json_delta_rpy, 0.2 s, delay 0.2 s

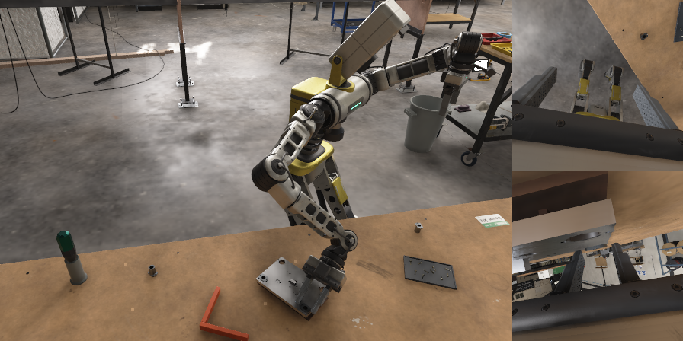R 334 -624 47, 1 -88 -48, 100 0 1, 40. L 392 98 400, 1 0 -100, 0 -100 0, 110. Base. Camera 616 -1223 925, -51 65 -57, 78 63 2

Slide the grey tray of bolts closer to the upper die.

{"right": {"position": {"x": 0.0, "y": 1.0, "z": 3.0}, "grip": 0.36}}
